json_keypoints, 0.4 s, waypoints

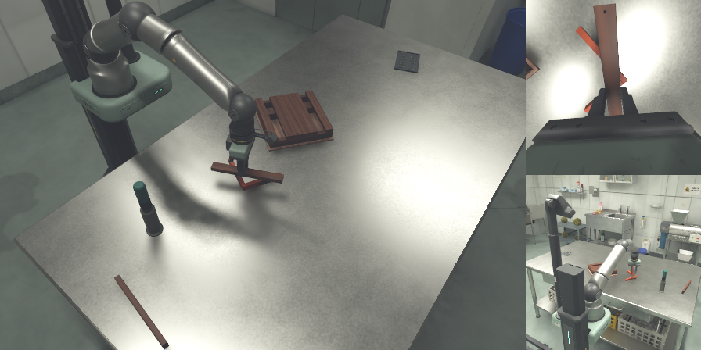R 697 -9 65, 2 -4 -100, 44 -89 4, 26. Base. Camera 1249 -581 933, -42 51 -75, 77 64 0
{"arm": {"points": [695.1, -4.0, 185.0, 686.8, 11.7, 64.1, 707.3, -29.8, 66.1]}, "base": [0.0, 0.0, 0.000]}

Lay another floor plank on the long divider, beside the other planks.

{"arm": {"points": [656.2, 110.2, 202.6, 655.6, 108.7, 82.2, 656.0, 88.8, 84.1]}}
